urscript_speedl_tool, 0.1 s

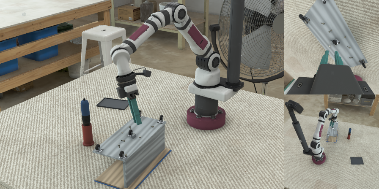R -40 701 1344, 21 97 -14, -33 20 92, 20. Camera 887, -1 41 91, 100 3 0

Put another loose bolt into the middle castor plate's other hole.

speedl(in_tool([0.000, -0.041, -0.001, 0.38, -0.63, 0.98]), a=5)
rq_move(191)
